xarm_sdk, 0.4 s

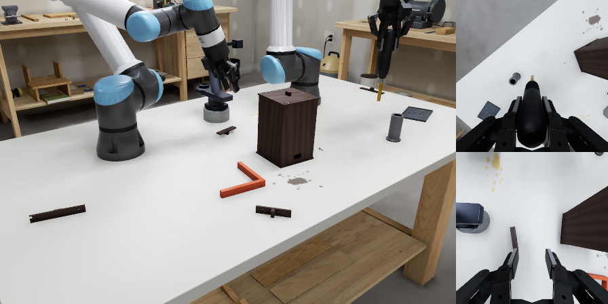R 205 -94 197, 5 38 -92, 100 1 6, 44. L 517 257 334, 2 0 -100, -58 -82 -1, 33. Camera 1212 -871 544, -72 55 -42, 61 79 0
right.set_servo_cartesian([204.8, -94.4, 196.8, 176.3, -22.3, 92.3])
right.set_gripper_position(438)
left.set_servo_cartesian([517.3, 257.4, 333.5, -179.5, -0.8, -35.1])
left.set_gripper_position(326)

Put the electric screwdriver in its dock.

right.set_servo_cartesian([162.2, -101.9, 129.9, 179.7, -12.9, 100.2])
left.set_servo_cartesian([531.8, 337.3, 301.0, -179.4, -0.9, -26.6])
left.set_gripper_position(237)
